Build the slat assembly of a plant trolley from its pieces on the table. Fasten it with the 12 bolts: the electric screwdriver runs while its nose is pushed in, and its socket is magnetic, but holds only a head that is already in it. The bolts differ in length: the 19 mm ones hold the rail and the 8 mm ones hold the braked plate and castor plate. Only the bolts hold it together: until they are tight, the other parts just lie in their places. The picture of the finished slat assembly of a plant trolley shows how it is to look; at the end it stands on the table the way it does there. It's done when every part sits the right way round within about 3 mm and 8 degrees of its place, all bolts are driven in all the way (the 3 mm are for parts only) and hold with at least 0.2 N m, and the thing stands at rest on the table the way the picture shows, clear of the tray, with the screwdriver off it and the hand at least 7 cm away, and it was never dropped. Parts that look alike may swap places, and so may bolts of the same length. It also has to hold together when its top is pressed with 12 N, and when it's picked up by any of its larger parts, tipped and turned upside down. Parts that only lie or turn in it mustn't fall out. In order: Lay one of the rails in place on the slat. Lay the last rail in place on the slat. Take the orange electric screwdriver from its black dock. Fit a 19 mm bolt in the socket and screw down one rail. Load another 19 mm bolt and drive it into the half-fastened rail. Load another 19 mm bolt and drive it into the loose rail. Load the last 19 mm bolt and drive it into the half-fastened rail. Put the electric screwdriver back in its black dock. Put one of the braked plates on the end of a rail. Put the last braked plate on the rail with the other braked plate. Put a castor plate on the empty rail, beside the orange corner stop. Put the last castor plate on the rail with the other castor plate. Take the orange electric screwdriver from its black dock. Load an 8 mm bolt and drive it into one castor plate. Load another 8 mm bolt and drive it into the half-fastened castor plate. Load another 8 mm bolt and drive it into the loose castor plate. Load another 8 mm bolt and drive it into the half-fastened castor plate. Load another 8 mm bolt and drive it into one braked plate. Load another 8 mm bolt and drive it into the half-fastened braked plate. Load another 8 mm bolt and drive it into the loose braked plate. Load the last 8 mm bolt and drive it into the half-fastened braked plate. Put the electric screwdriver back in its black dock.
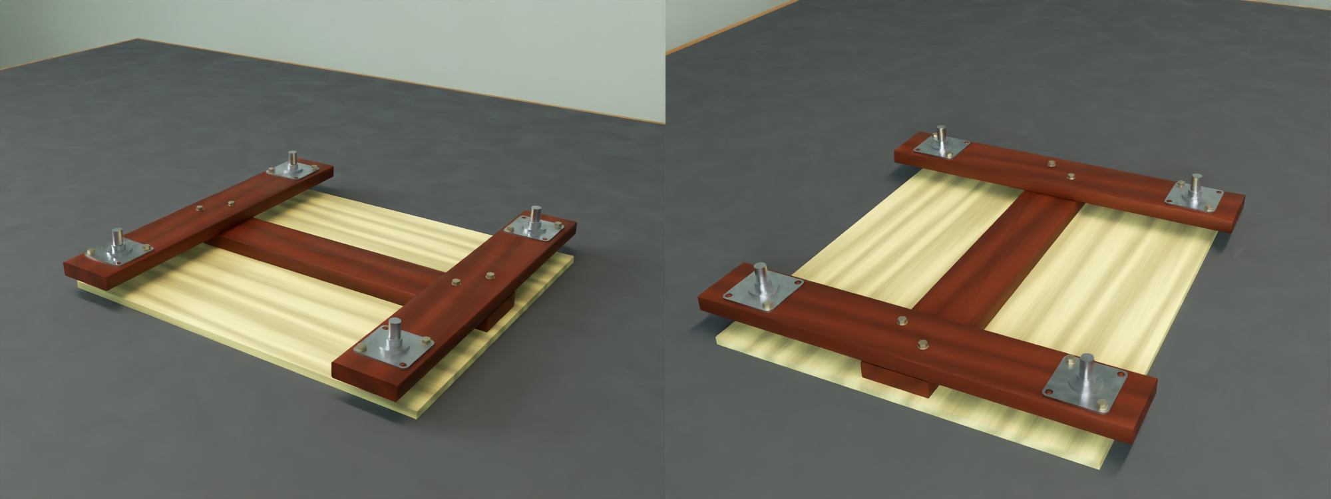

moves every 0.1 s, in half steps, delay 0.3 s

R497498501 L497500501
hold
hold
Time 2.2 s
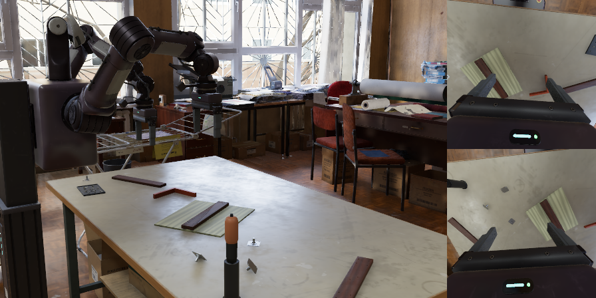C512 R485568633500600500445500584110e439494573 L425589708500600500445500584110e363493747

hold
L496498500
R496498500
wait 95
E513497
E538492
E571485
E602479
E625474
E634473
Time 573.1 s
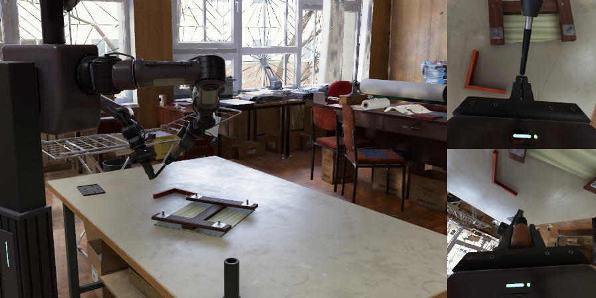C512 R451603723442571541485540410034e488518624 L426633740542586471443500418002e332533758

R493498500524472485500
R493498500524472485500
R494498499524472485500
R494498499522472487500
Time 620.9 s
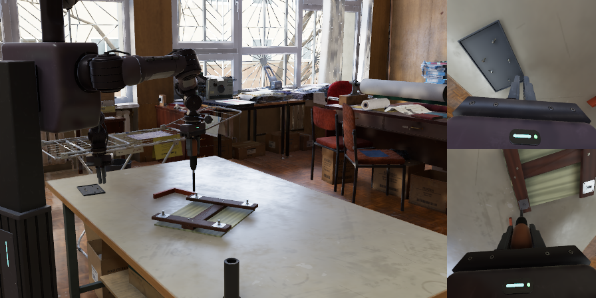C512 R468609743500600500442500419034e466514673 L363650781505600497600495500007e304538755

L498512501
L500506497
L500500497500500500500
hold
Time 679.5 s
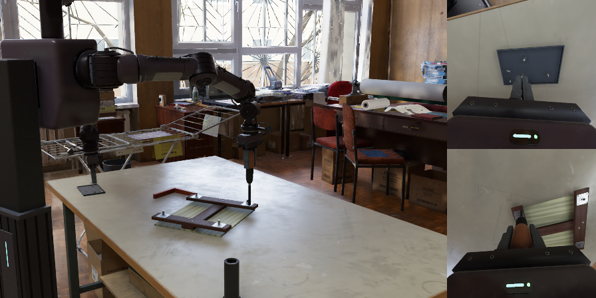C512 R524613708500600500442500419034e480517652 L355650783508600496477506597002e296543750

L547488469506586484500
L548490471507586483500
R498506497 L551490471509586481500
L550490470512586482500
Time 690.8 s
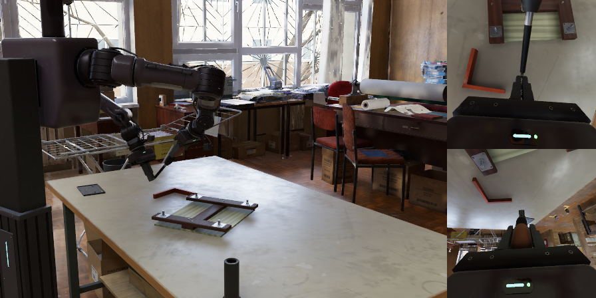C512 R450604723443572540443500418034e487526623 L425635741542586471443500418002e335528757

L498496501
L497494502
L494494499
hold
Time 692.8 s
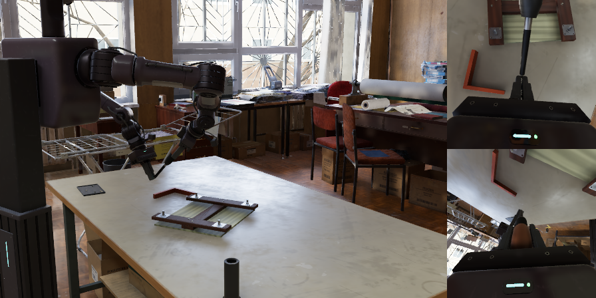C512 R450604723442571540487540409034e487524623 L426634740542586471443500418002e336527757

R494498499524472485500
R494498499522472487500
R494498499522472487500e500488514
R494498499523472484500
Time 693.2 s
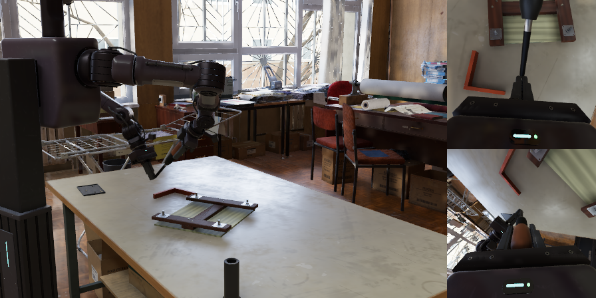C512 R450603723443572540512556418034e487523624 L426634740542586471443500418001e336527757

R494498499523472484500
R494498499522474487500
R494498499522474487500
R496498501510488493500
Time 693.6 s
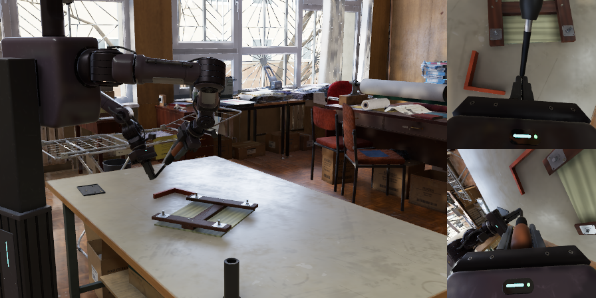C512 R451603723443572540535566433034e487520624 L426633740542586471443500418002e336527757

R496498501492510506500
R496498501491512509500
R494498499501500502500 L499498498
R494498499
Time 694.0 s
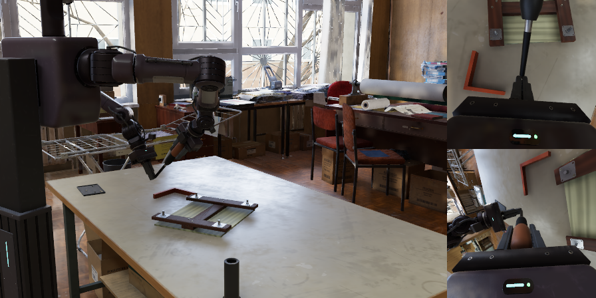C512 R450603723443572540551569449034e487519625 L426633740542586471443500418002e336527757

L497498500
hold
hold
hold
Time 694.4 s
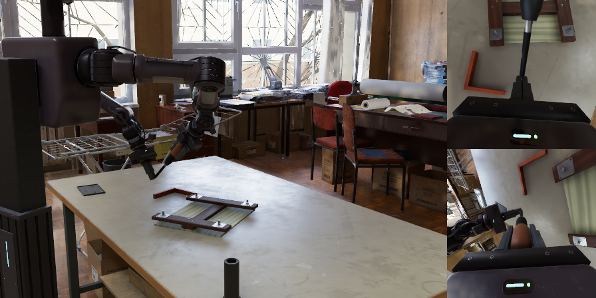C512 R450604723443572540547569445034e487520624 L426633740542586471443500418001e336527757

hold
hold
hold
hold
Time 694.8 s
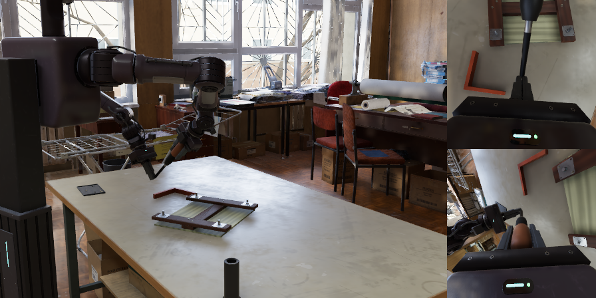C512 R450604723443571540547569445034e487520625 L426633740542586471443500418001e336527757

hold
hold
hold
hold
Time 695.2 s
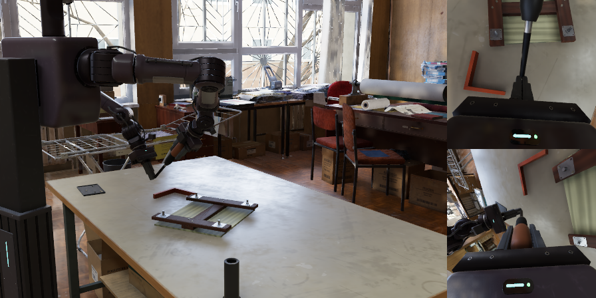C512 R450604723443571540547569445034e487520625 L426633740542586471443500418001e336527757

hold
hold
hold
hold
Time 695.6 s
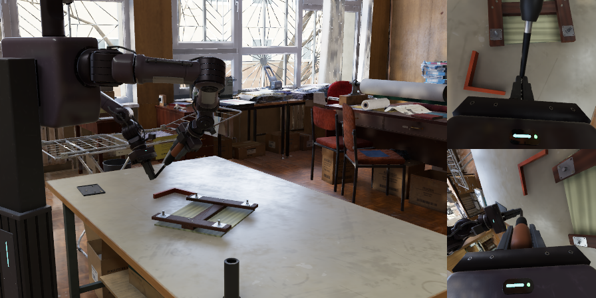C512 R450604723443571540547569445034e487520625 L426633740542586471443500418002e336527757

L499500498500500500514
hold
hold
hold
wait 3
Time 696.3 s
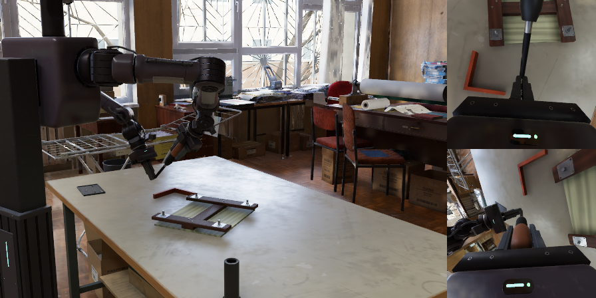C512 R450604723443572540547569445034e487520625 L426634740542586471443500418003e336527757

hold
hold
hold
hold
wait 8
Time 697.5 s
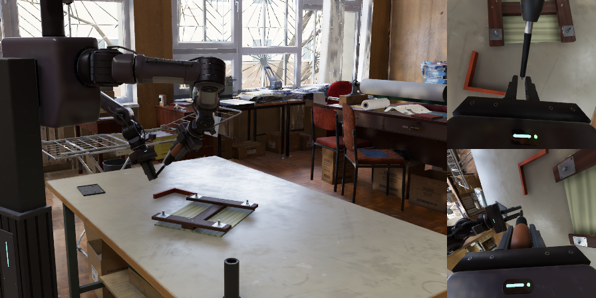C512 R450604723442571540547569445034e487520625 L427634740542586471443500418016e336527757

hold
hold
hold
hold
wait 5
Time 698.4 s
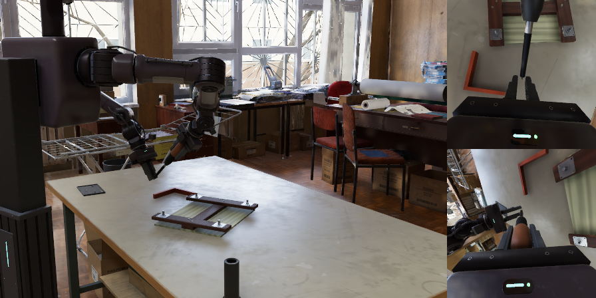C512 R450604723442571540547569445034e487520625 L426634740542586471443500418016e336527757

hold
hold
hold
hold
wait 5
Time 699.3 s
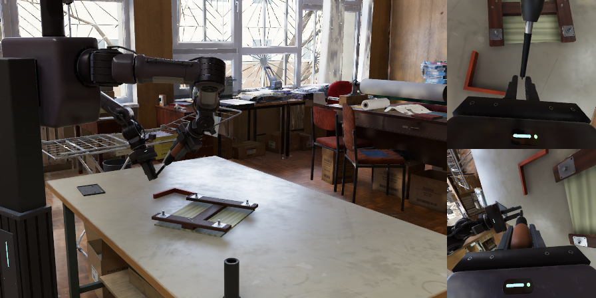C512 R450604723442571540547569445034e487520625 L427634740542586471443500418016e336527757

hold
hold
hold
hold
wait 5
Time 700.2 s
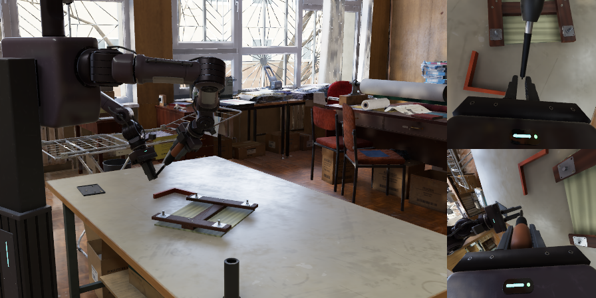C512 R450604723442571540547569445034e487520625 L427634740542586471443500418016e336527757

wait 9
R502496499499500498500 L496498501
R512496499494506499500 L491496504
R529496499486514498500 L483494507500498500500
R554496496473524497500 L472496515495490503500
R575494496463536497500 L461498525491480509496
R591494494459544495500 L456502531486462515500
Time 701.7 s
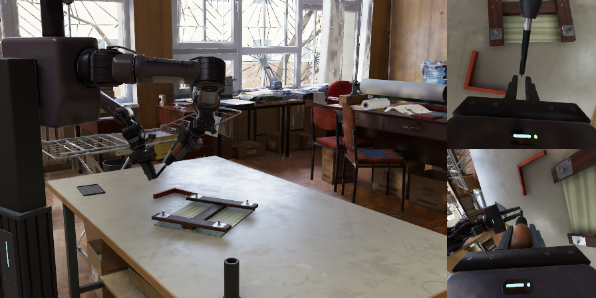C512 R452604723444572540547568443034e487519625 L426633740542586471443500418016e336527757

R599494491457550491500 L451508535479446522500
R602494489456554490500 L447512535475432527506
R602494489459556487500e489478557 L448512537475424530500
R603496490462558485500 L448512537475422530500
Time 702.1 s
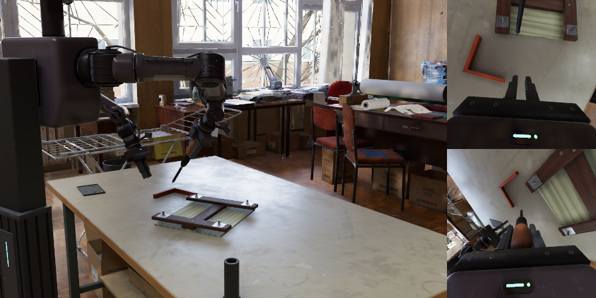C512 R468603722456583532530548418034e487516629 L418633746541587472458491410016e329527759

R604496495466558483500 L449510539475422530500
R604498495469560480500 L451512538476420529500
R600496495473558480500 L452510536478420528500
R586502490479552481500 L449512536480420527500
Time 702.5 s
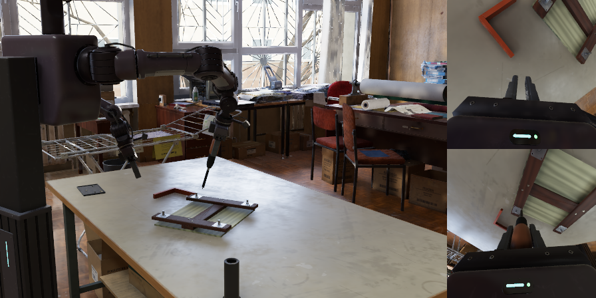C512 R491603720475595519493518402034e485512639 L407636754536590476517469406016e321529758

R566510492484542482500 L449512539481418526500
R539518492489526488500 L448510537483418524500
R517522493495512493500e473528541 L449510539485416523500
R505520494498504497500 L451510538485416523500
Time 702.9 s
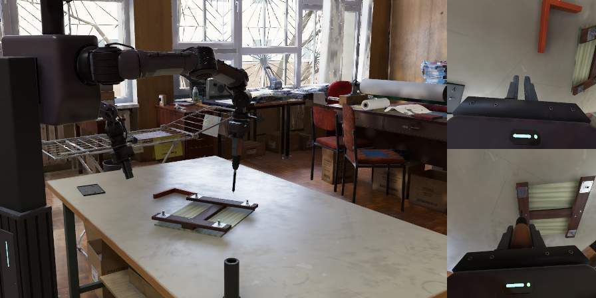C512 R514603719494600505453501412034e479512655 L396639763529594480573465442012e315533757

R498512494499502498500 L448510534486416522500
L451510535488416521500e494508499
L449510536491416521500
R495496493 L452506539492414520500
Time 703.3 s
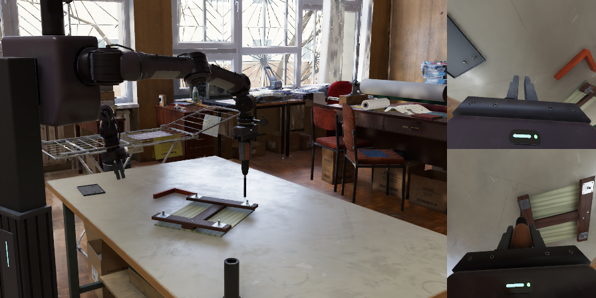C512 R520608719500600500442500418034e474518663 L386642771524596484597475496012e310536756

L452508539493414517500
L451512538494414516500
L449512536494414516500
L449512536496414515500
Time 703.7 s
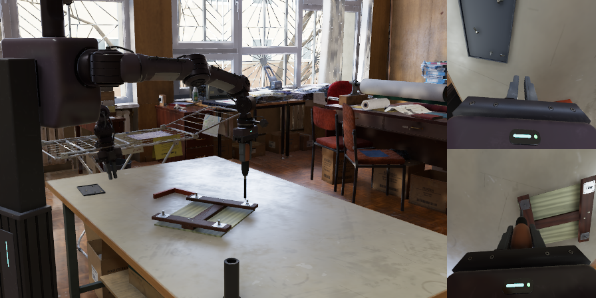C512 R520609719500600500442500419034e474518663 L374644780516598490576494565012e307538755

L451512538498412514500
L451512538501412512500
L451512535501416512500e509510499
L454514532503422510500
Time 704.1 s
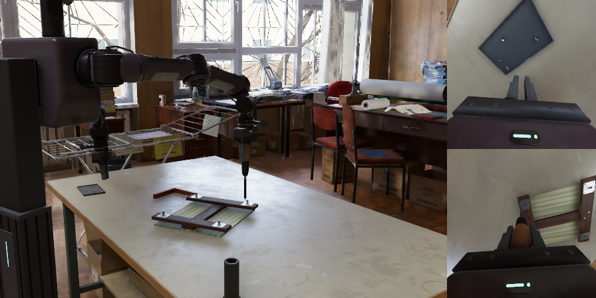C512 R520609719500600500442500419034e474518663 L365647788510599493527504596012e306541753

L463514527504434509500
L473520514502454506500
L486522508502472503500
L492518503
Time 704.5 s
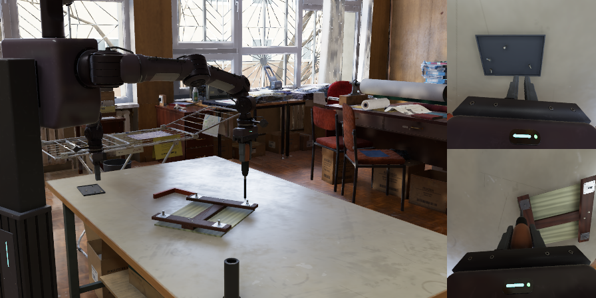C512 R520609719500600500442500419034e474519663 L353651798503600498455503589012e306544753

L497510500502498499500
hold
L499498496500500500500
hold
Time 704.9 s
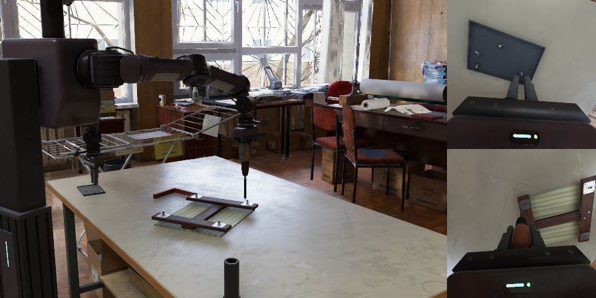C512 R520609719500600500442500419034e474519663 L349655801500600500435500576012e308547752

hold
hold
hold
hold
hold
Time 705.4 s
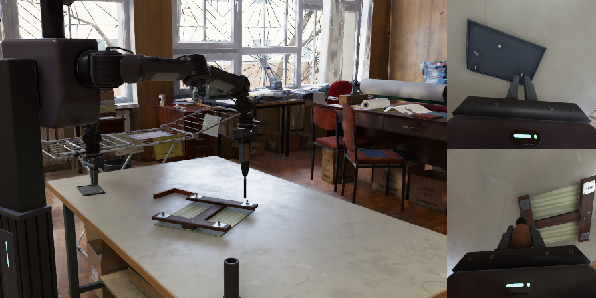C512 R520609719500600500442500419034e474519663 L349656801500600500435500576012e308547752

hold
hold
hold
hold
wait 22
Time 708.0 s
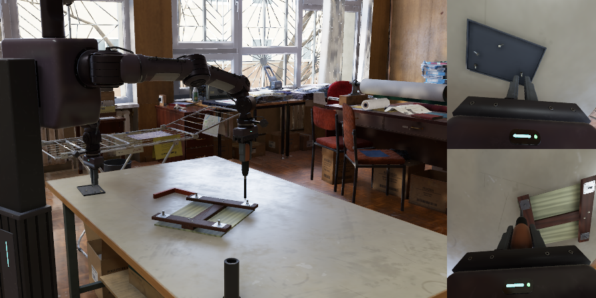C512 R520609719500600500442500419034e474519663 L349656801500600500435500576012e308547752

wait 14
L499498498
R496498491 L500504497500498500500
R498500487 L500508497
R498504487 L499510496
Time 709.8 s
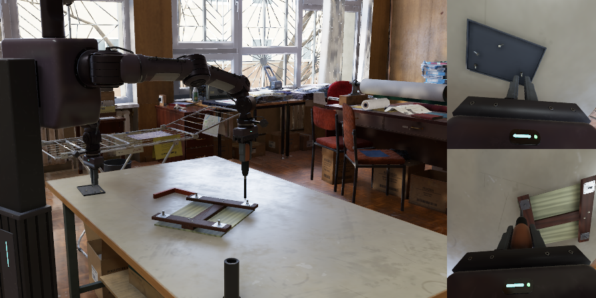C512 R520609719500600500442500419034e474519663 L349656801500600500435500576012e308547752

R496504491 L499510496
R494502492
R494500492
hold
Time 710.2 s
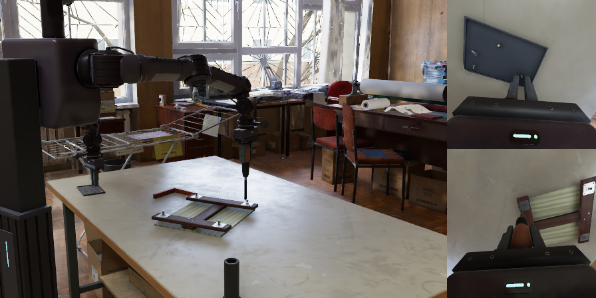C512 R520610718500600500442500419034e475519662 L349658801500600500434500575012e310548751

R496498491
R497498492
R498496497
R494498499
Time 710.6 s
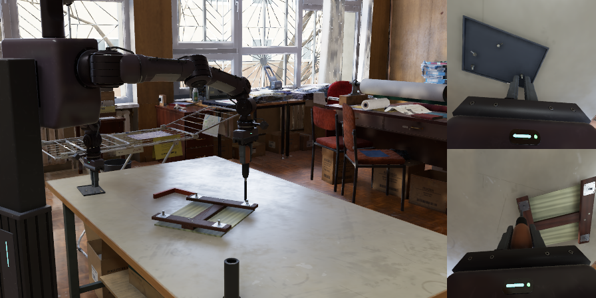C512 R520611718500600500442500419034e475519661 L349659801500600500434500575012e310549751

hold
R491498494
R491498491
R496498491
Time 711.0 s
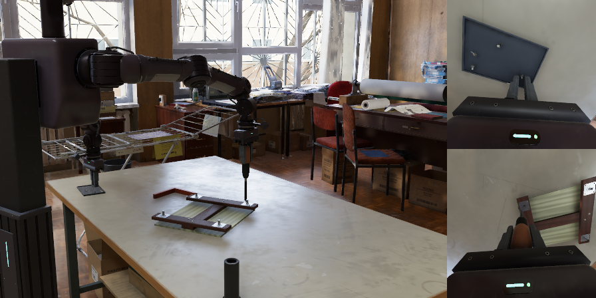C512 R520611718500600500442500419034e474520662 L349659801500600500434500575012e310549751

R499498491
R500496493
R498496497
R496496498
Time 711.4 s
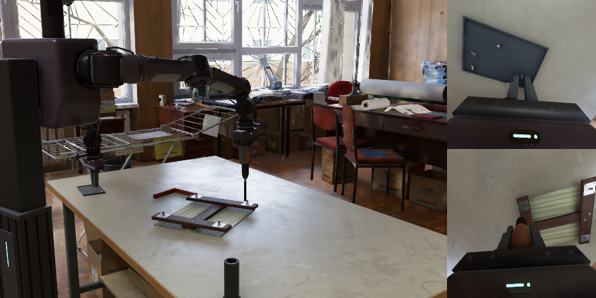C512 R520611718500600500442500419034e475519661 L349659801500600500434500575012e310549751

R493496497
R492496496
R493496493502500499500
R495496489
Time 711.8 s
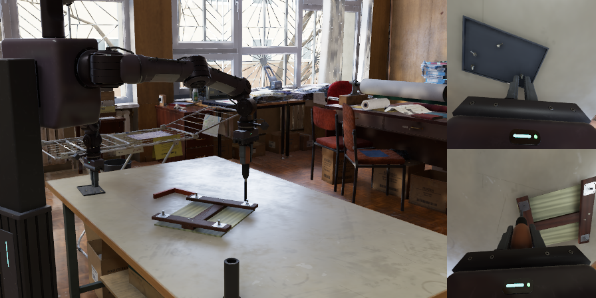C512 R520611718500600500442500419034e474520662 L349659801500600500434500575012e310549751

R499496488
R500498493
R500498497
R497498500
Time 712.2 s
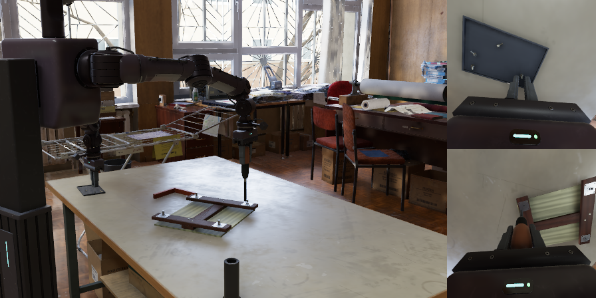C512 R520611718501600501442501419034e476519660 L349659801500600500434500575012e310549751

R493498500
R490496497
R491496494
R495496493
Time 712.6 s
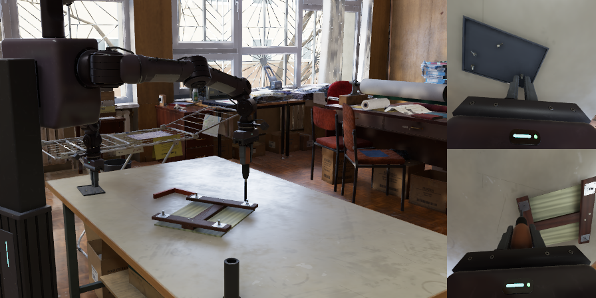C512 R520612718500600500442500419034e475520662 L349659801500600500434500575012e310549751

R498496494
R498496494
hold
hold
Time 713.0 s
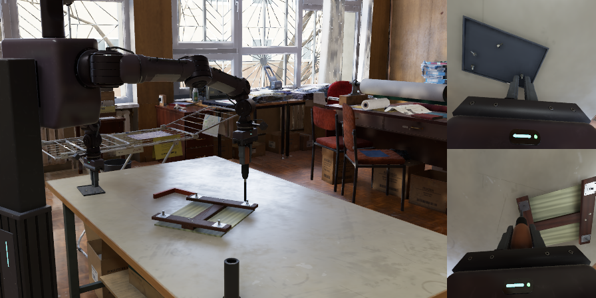C512 R520612718501600500442500419034e475519661 L349659801500600500434500575012e310549751

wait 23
R497498495 L498498497500498500488
R497500495
R495502493
R495504493
R495508493
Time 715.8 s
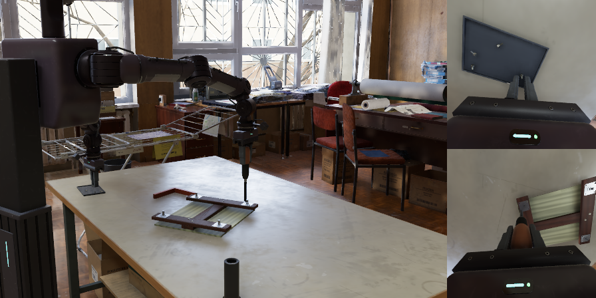C512 R520612718500600500442500419034e475520661 L349659801500600500434500575012e310549751

R497510495
R498508494
hold
hold
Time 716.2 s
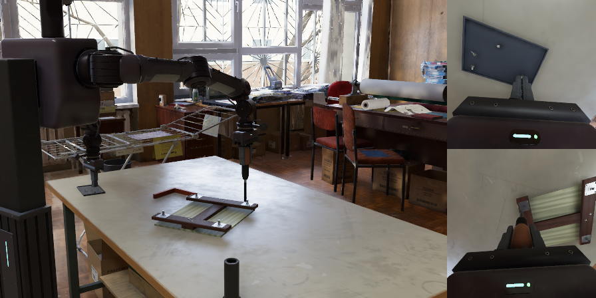C512 R520612718500600500442501419034e475520661 L349659801500600500433500575002e310549751

R497506495
hold
hold
hold
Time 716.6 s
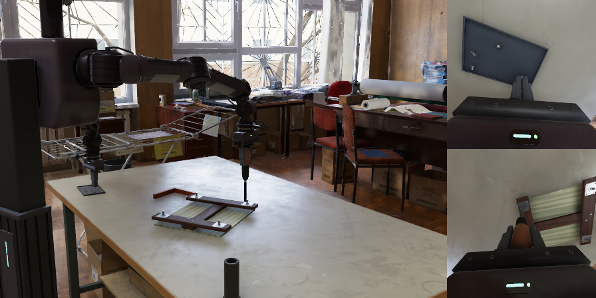C512 R520613718500600500442500419034e475521662 L349659801500600500433500575002e311549751

hold
hold
R497506495 L500494497
R497508495 L502490496
